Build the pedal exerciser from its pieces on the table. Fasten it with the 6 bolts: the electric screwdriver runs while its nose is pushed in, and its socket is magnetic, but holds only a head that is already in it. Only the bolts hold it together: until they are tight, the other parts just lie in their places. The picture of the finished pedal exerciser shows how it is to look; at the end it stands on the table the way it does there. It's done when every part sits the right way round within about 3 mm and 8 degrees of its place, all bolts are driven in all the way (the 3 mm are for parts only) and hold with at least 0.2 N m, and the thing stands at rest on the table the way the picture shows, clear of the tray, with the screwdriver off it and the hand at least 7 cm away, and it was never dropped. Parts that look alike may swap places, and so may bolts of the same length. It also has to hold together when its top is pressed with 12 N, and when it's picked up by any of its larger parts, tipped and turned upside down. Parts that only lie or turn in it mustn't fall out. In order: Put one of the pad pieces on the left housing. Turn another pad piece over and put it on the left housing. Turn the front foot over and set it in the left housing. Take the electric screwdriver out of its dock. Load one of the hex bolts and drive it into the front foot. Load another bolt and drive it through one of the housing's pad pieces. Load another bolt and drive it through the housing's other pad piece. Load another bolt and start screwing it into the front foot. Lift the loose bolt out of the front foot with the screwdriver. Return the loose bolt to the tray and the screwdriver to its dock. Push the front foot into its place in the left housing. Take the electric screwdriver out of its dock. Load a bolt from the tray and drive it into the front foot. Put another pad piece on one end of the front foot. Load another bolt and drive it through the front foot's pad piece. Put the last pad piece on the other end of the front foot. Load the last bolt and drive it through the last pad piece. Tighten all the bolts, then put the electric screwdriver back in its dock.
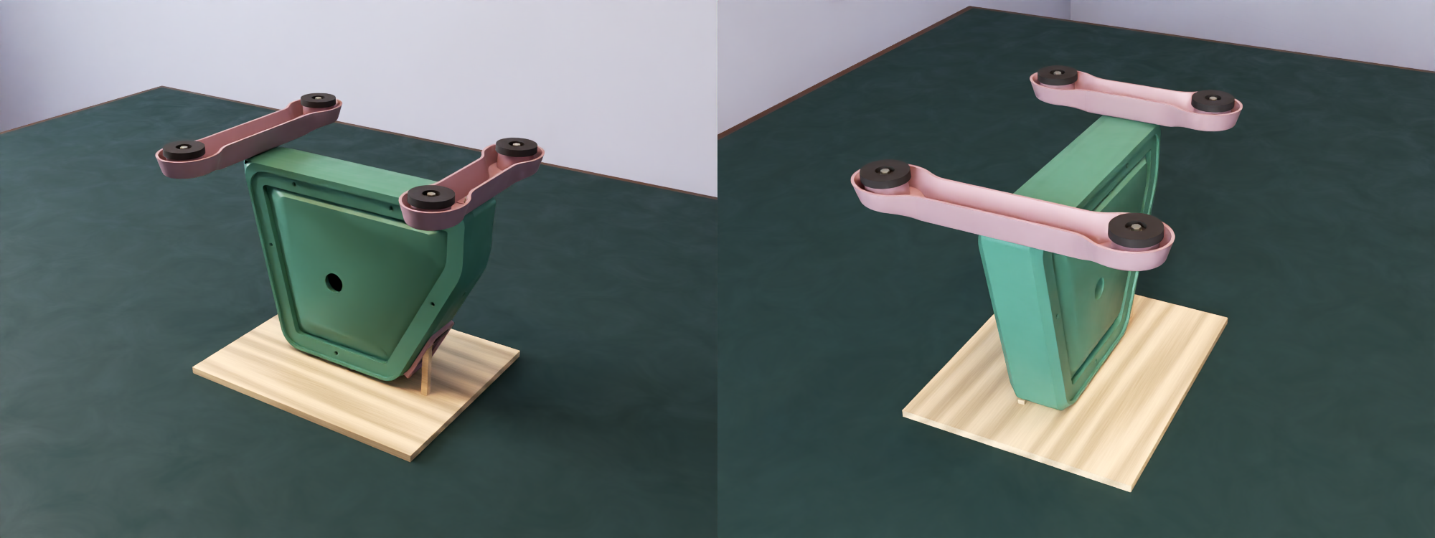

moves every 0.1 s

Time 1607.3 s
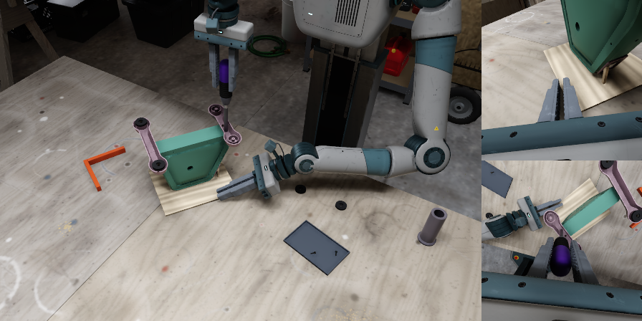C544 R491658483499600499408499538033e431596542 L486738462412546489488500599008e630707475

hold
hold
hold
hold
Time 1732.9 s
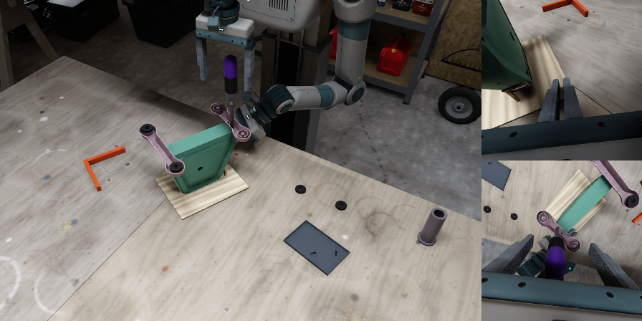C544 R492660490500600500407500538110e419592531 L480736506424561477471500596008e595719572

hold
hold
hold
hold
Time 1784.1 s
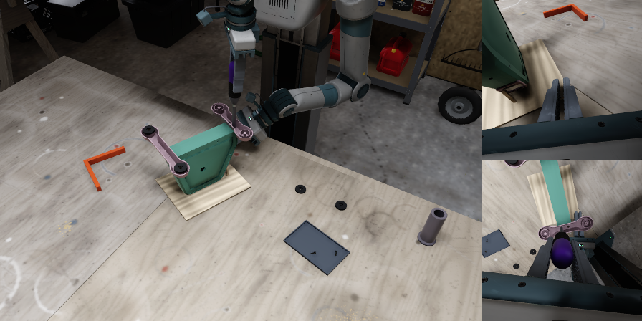C544 R499660487494600507479492597033e431587525 L480738507420555475470501595008e599718574

R503504491
hold
hold
hold
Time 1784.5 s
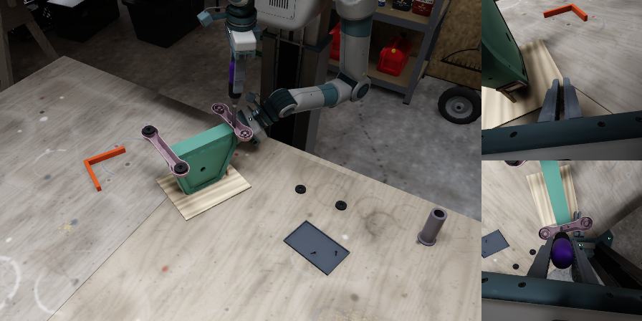C544 R499660487494600508479491597033e432587525 L480738507420555475470501595008e599718574

hold
hold
hold
hold
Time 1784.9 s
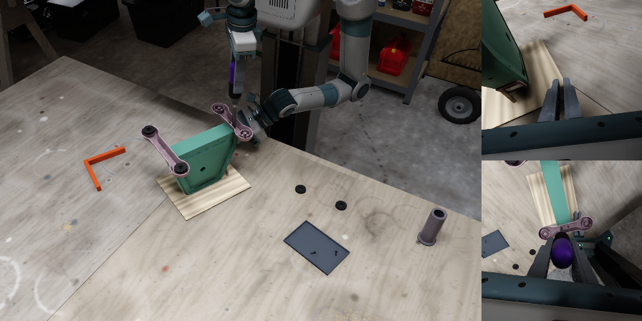C544 R499660487494599508479491597033e432587525 L480738507420555475470501596008e599718574

hold
hold
hold
hold
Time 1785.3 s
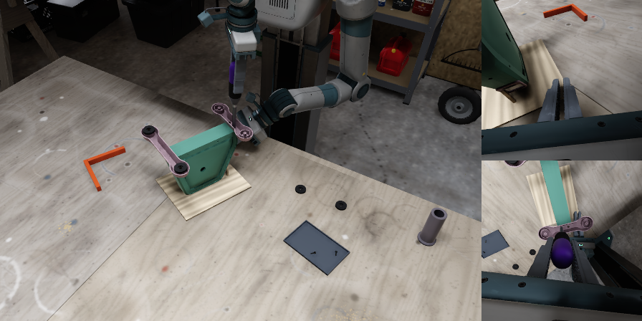C544 R499660487494599508479491597033e432587525 L480738507420555475470501596008e599718574

R502504492506500501500
R502504492507500502500
R502504492508500502500
R502504491
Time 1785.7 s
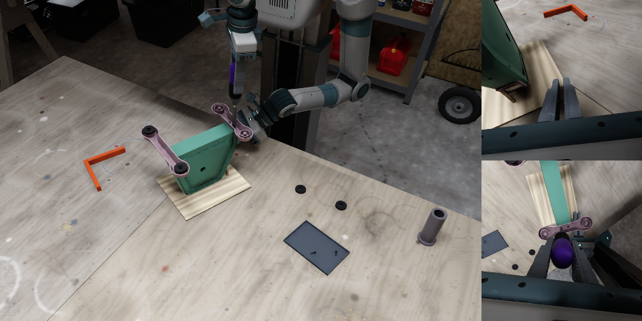C544 R499660486494599510479489597033e433587524 L480738507420555475470501596008e599718574

hold
hold
R502504493
hold
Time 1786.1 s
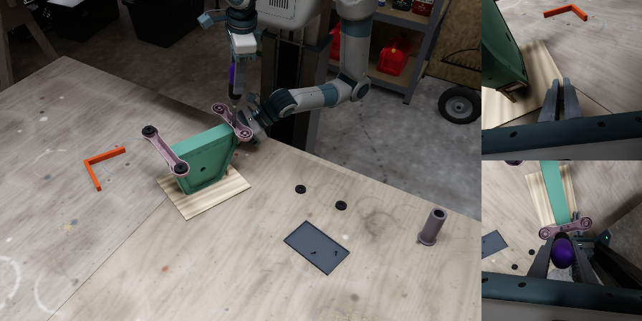C544 R499660486494599511479488597033e433588524 L480738507420555475470501596008e599718574

hold
hold
hold
hold
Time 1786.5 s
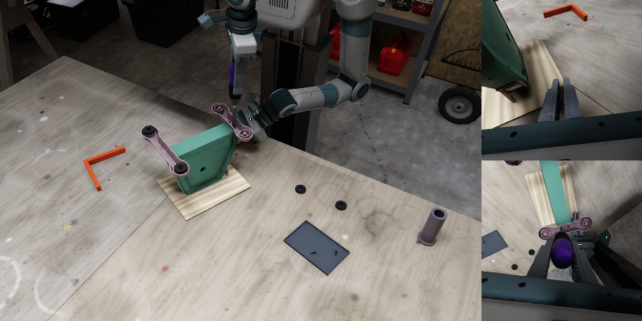C544 R499660486494599511479488597033e433588524 L480738507420555475470501596008e599718574

hold
hold
hold
hold
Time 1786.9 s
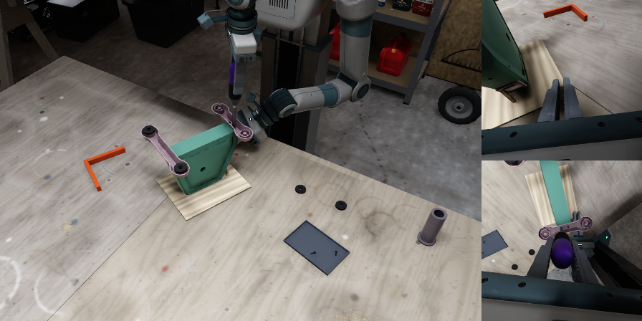C544 R499660486494599511479488597033e433588524 L480738507420555475470501596008e599718574

hold
hold
hold
hold
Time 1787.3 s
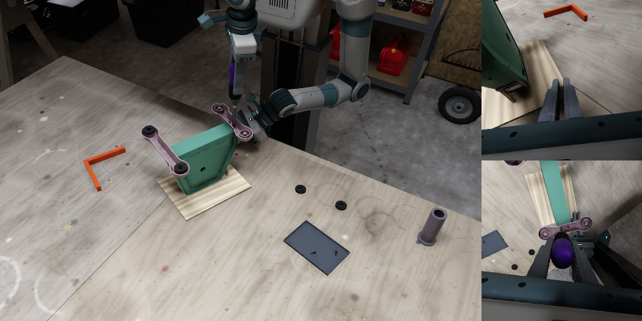C544 R499660486494599511479488597033e433588524 L480738507420555475470501596008e599718574

hold
hold
hold
hold
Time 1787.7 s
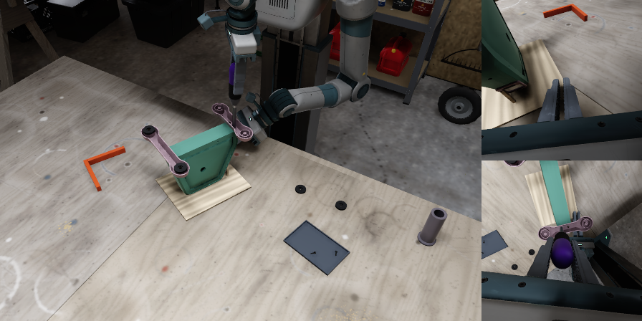C544 R499660486494599511479488597033e433588524 L480738507420555475470501596008e599718574

hold
hold
hold
hold
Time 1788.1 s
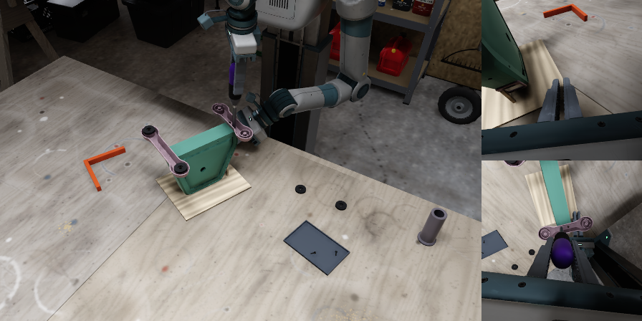C544 R499660486494599511479488597033e433588524 L480738507420555475470501596008e599718574

hold
hold
hold
hold
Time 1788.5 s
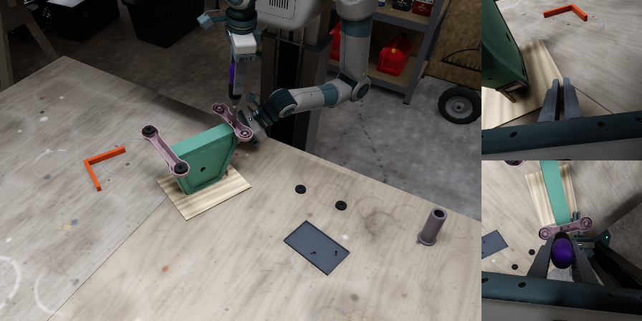C544 R499660486494599511479488597033e433588524 L480738507420555475470501596008e599718574

R503504494507500502500
R503504493
R504504493
hold
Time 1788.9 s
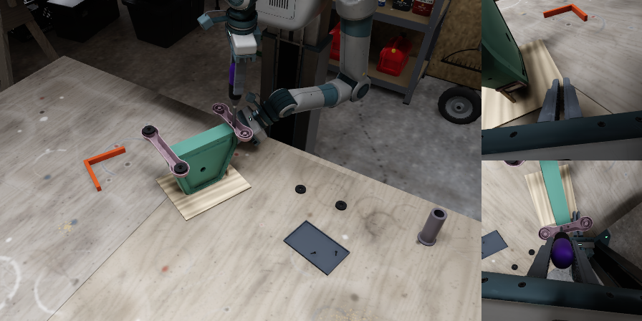C544 R499660486494599511479488597033e433588524 L480738507420555475470501596008e599718574

R505504493507499502500
hold
R504504493
hold
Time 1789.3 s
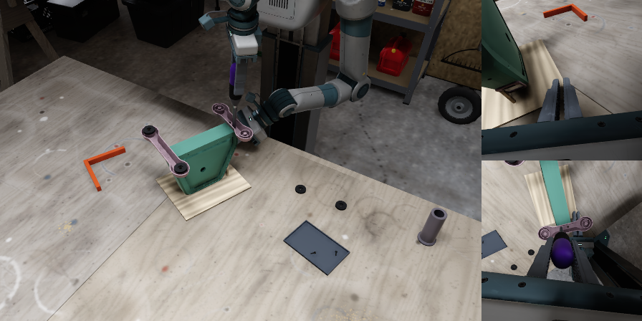C544 R499660485493599512479487597033e434588523 L480738507420555475470501596008e599718574

hold
hold
hold
hold
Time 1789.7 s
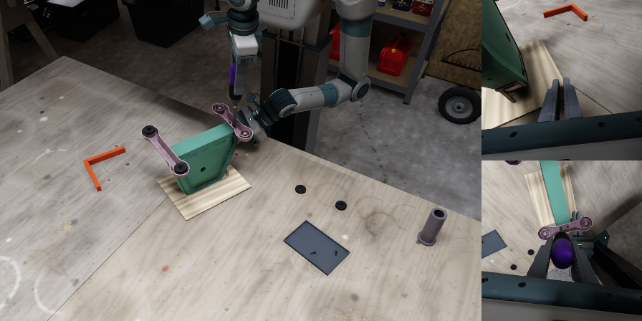C544 R499660485493599512479487597034e434588523 L480738507420555475470501596008e599718574

hold
hold
hold
hold
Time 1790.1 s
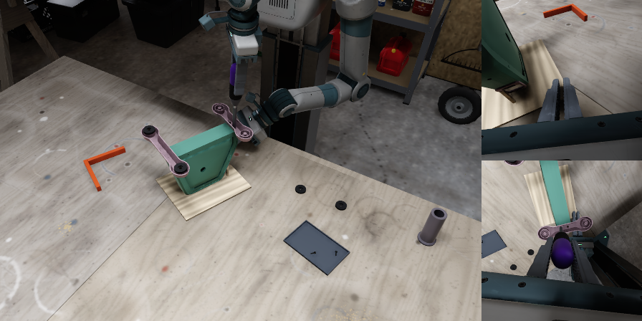C544 R500660485493599512479487597034e435588523 L480738507420555475470501596008e599718574

R503504492507500502500
R504504492
R504504491
hold
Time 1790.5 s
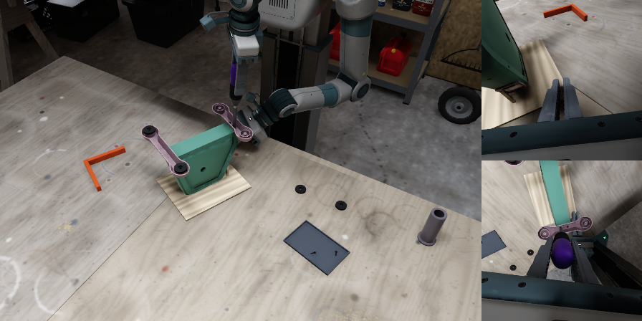C544 R500660485492599513479486597034e435588523 L480738507420555475470501596008e599718574

hold
hold
hold
hold
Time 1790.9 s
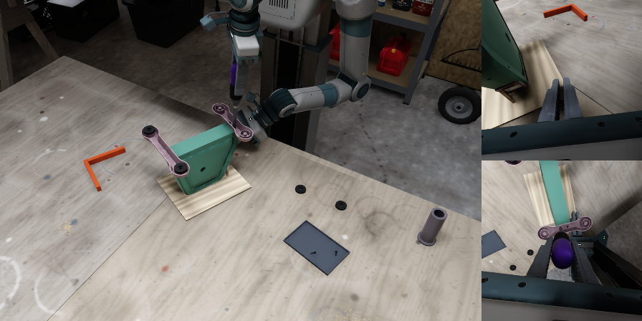C544 R500660485492599513479486597034e436588523 L480738507420555475470501595008e599718574

hold
hold
hold
hold
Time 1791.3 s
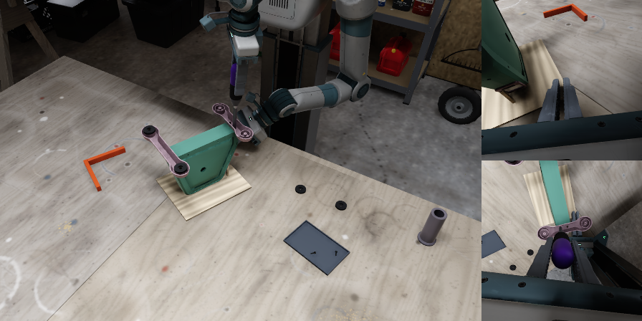C544 R500660485493599513479486597034e435588523 L480738507420555475470501595008e599718574

hold
hold
hold
hold
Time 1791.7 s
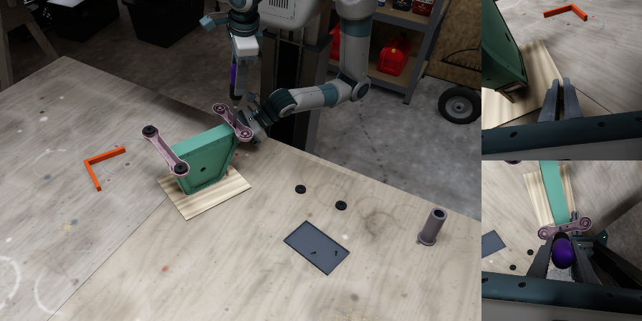C544 R500660485493599513479486597034e435588523 L480738507420555475470501596008e599718574

hold
hold
R503504492
hold
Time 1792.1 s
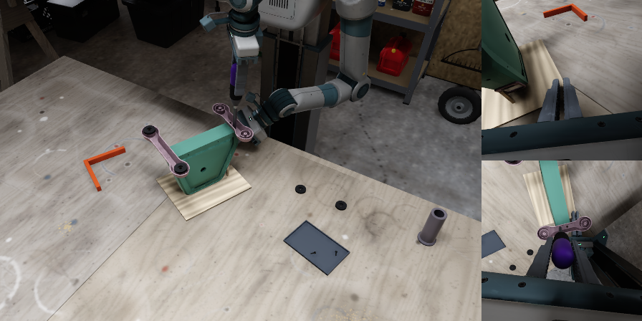C544 R500660485493599513479485597034e436588523 L480738507420555475470501596008e599718574

hold
hold
hold
hold
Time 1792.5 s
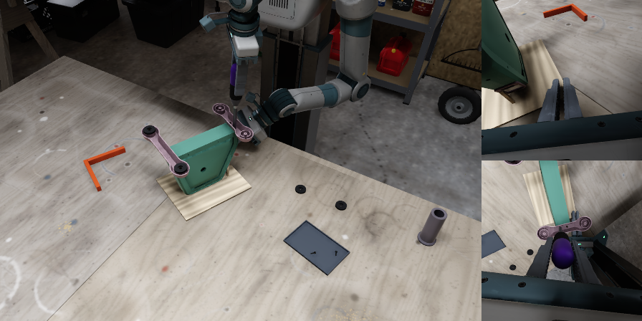C544 R500660485493599513479485597034e436588523 L480738507420555475470501596008e599718574

hold
hold
hold
hold
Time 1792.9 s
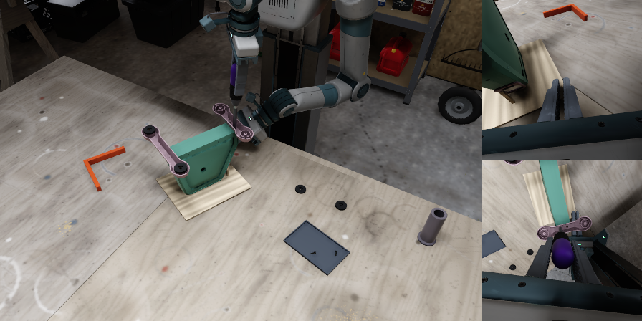C544 R500660485493599513479485597034e436588523 L480738507420555475470501596008e599718574

hold
hold
R503504491506500502500
hold
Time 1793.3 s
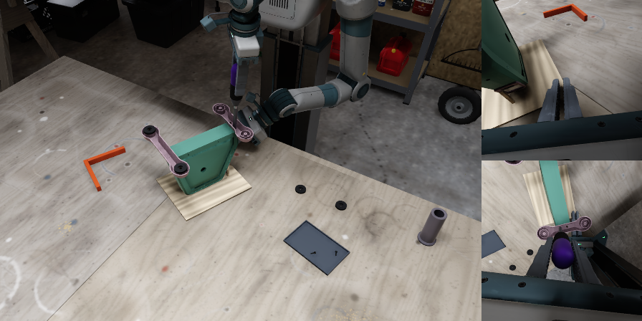C544 R500660485492599514479485597034e436588523 L480738507420555475470501596008e599718574

R503504490507500502500
R503505489
hold
R503505490506500502500
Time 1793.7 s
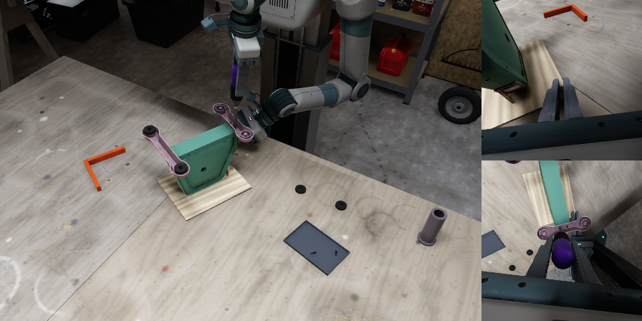C544 R500660485492599514479484597035e437589522 L480738507420555475470501595008e599718574

hold
R502504491
hold
hold
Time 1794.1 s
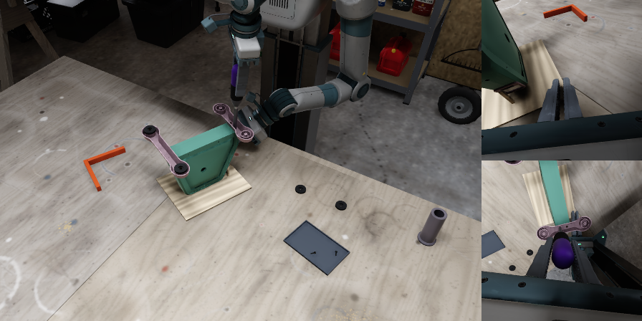C544 R500660485492599515479484597035e437589522 L480738507420555475470501595008e599718574

hold
hold
hold
hold
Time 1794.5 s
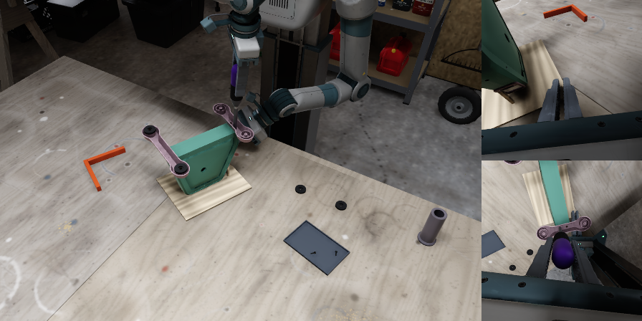C544 R500660485492599515479484597035e437589522 L480738507420555475470501595008e599718574

hold
hold
R502504492504500501500
R501503495503500501500
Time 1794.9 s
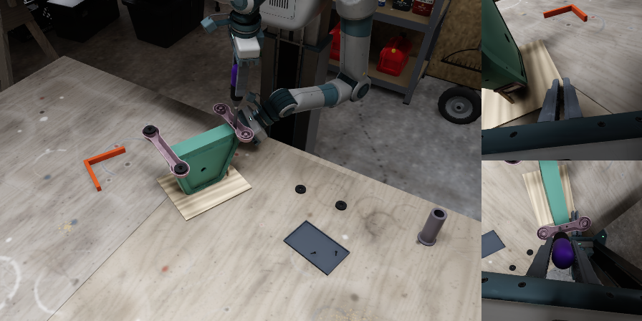C544 R500660485492599514479484597035e437589522 L480738507420555475470501596008e599718574

R500502498501500500500
R500501500500499499500
R499501502499499499500
R499501504498499499500
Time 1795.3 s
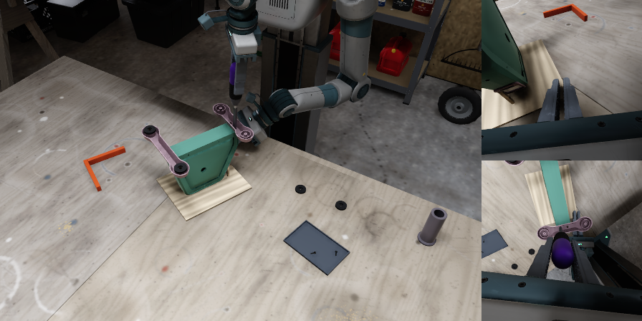C544 R499660486494599511479488597034e433588524 L480738507420555475471501596008e599718574

R499501505498500499500
R499501507498500499500
R498501508498500499500
R497501510497500498500
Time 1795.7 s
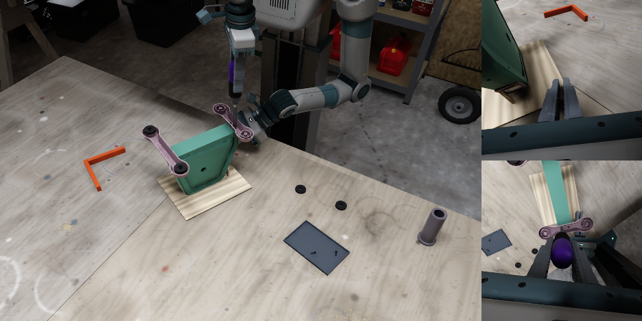C544 R499660487496600504478495598033e429587526 L480738506420555475471500596008e599718574

R496501509
R496501507
hold
hold
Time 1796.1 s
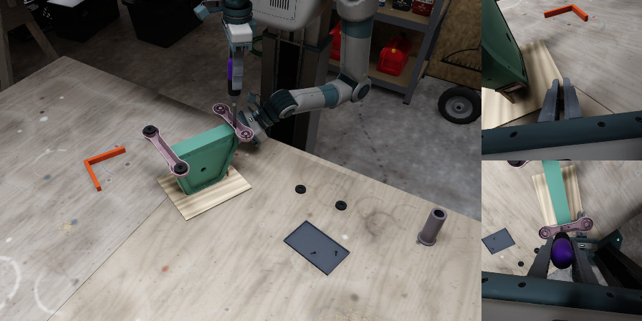C544 R498660489498600499478501598033e425586529 L480738506420555475470501596008e599718574

R499501501505500500500
hold
hold
hold
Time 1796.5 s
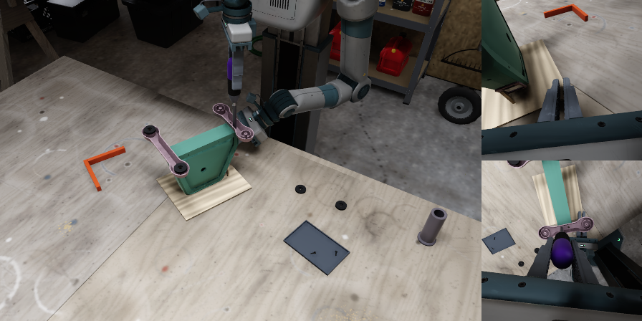C544 R498660489498600499478501598033e425586529 L480738506420555475470501596008e599718574

hold
hold
hold
hold
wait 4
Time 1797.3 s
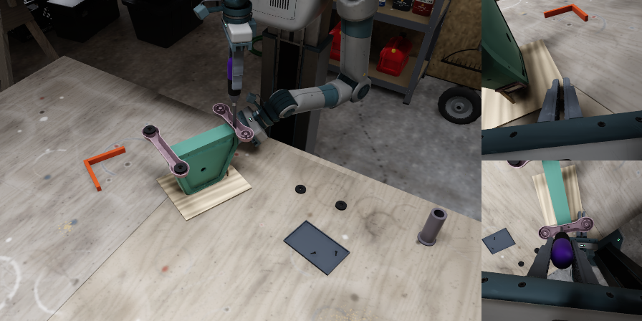C544 R498660489498600499478501598033e425586529 L480738506420555475470501596008e599718574

hold
hold
hold
hold
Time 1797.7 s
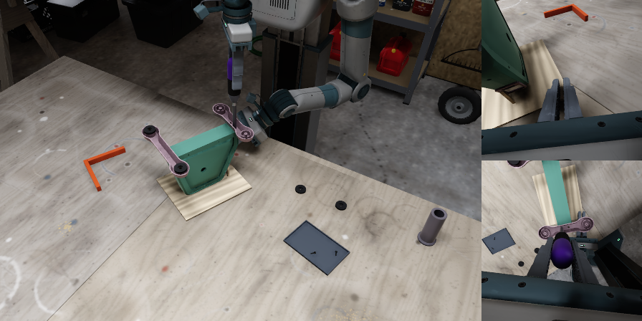C544 R498660489498600499478501598033e425586529 L480738506420555475470501596008e599718574

hold
hold
hold
hold
hold
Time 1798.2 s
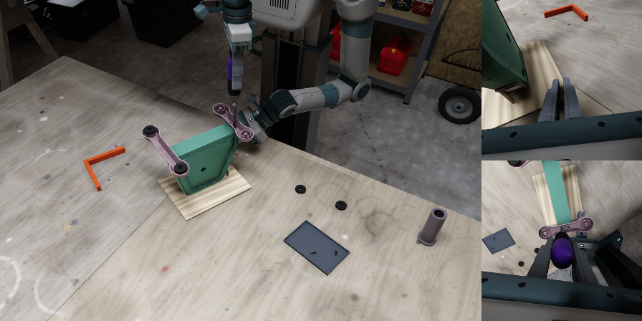C544 R498660489498600499478501598033e425586529 L480738506420555475470501596008e599718574

hold
hold
hold
hold
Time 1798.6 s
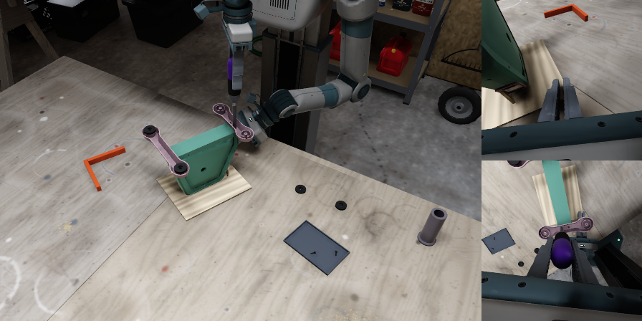C544 R498660489498600499478501598033e425586529 L480738506420555475470501596008e599718574

hold
hold
hold
hold
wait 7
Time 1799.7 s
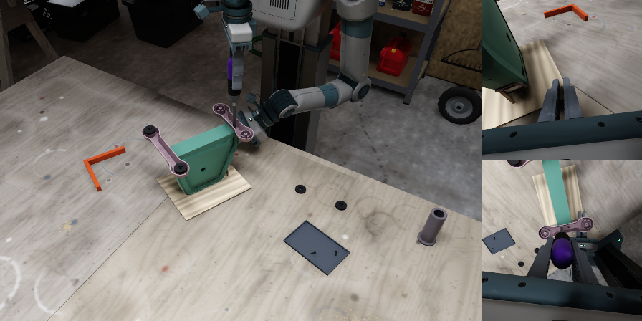C544 R498660489498600498478501598033e425586529 L480738506420555475470501596008e599718574

hold
hold
hold
hold
hold
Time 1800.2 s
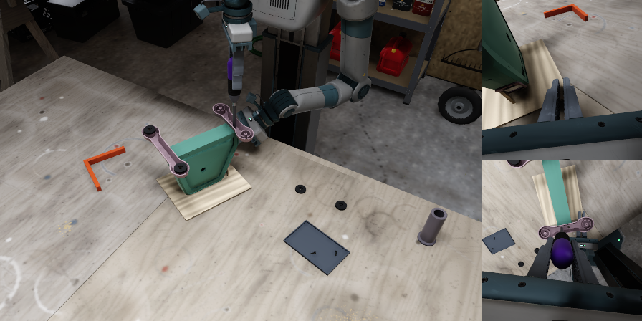C544 R498660489498600499478501598033e425586529 L480738506420555475470501596008e599718574

hold
hold
hold
hold
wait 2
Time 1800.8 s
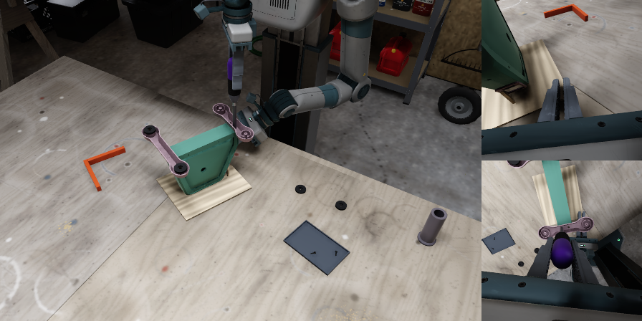C544 R498660489498600499478501598033e425586529 L480738506420555475470501596008e599718574

hold
hold
hold
hold
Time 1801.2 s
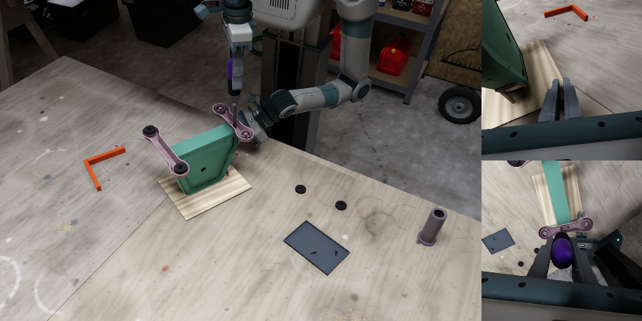C544 R498660489498600499478501598033e425586529 L480738506420555475470501596008e599718574

hold
hold
hold
hold
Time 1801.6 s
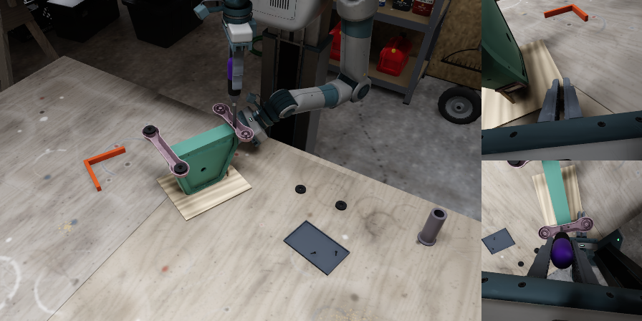C544 R498660489498600499478501598033e425586529 L480738506420555475470501596008e599718574

R499501504
R499500510505500500540
R499501512505500500540
R499500509504500500540
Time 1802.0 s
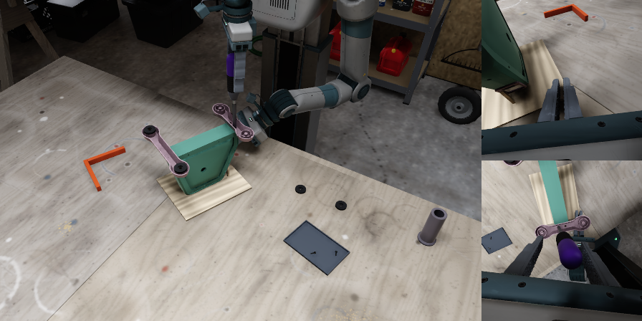C544 R498660492498600501478499598086e424586529 L480738506420555475470501596008e599718574

R499500505503500500537
hold
R499500500
hold
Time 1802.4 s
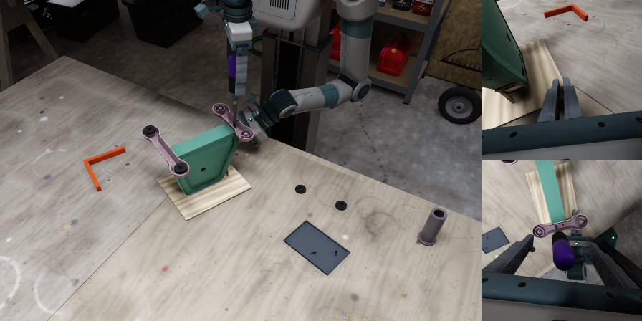C544 R498660493497600503478497598110e424586529 L480738506420555475470501596008e599718574

hold
R499500499
hold
hold
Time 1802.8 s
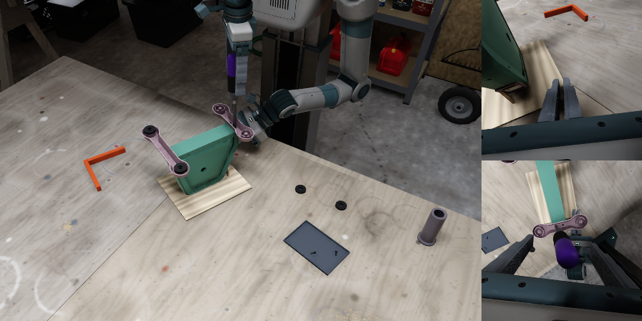C544 R498660493497600503478497598110e425586529 L480738506420555475470501596008e599718574

hold
hold
hold
hold
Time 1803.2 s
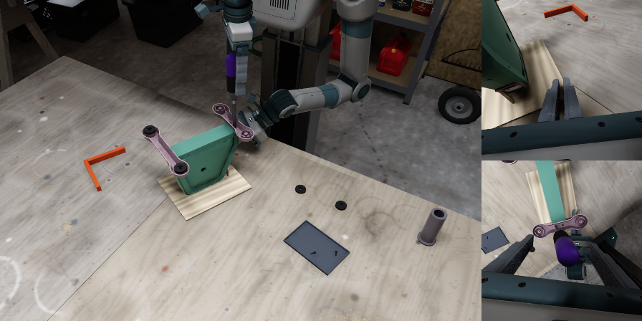C544 R498660493497600503478497598110e425586529 L480738506420555475470501596008e599718574

hold
hold
hold
hold
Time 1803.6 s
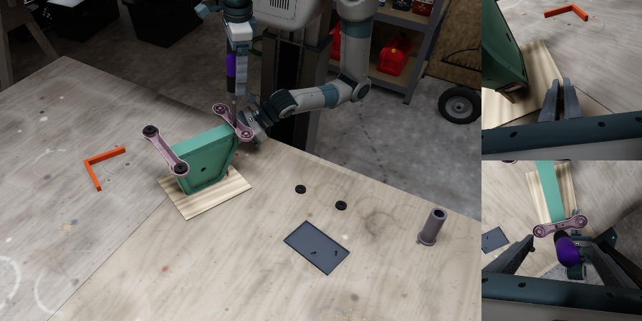C544 R498660493497600503478497598110e425586529 L480738506420555475470501596008e599718574

hold
hold
hold
hold
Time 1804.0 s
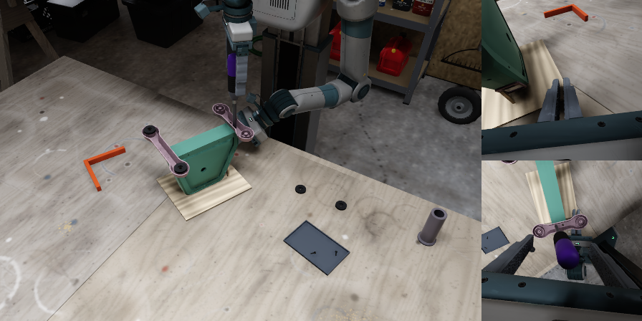C544 R498660493497600503478497598110e425586529 L480738506420555475470501596008e599718574

hold
hold
hold
hold
